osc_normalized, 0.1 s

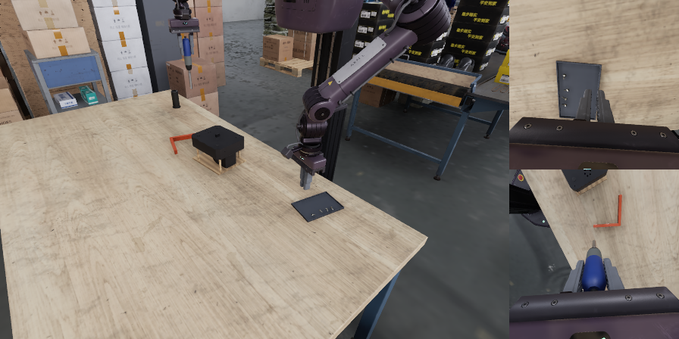R 389 -358 1142, 0 0 -100, 97 -25 0, 30. L 361 312 841, 0 1 -100, -21 -98 -1, 8. Base. Camera 962 785 1394, -53 -64 -55, -78 63 1

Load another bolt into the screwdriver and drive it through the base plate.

[0.000, 0.000, 0.000, 0.000, 0.000, 0.000, 1.00, -0.011, 0.057, -0.016, 0.000, 0.001, -0.224, 0.83, 0.000, 0.000, 0.000]
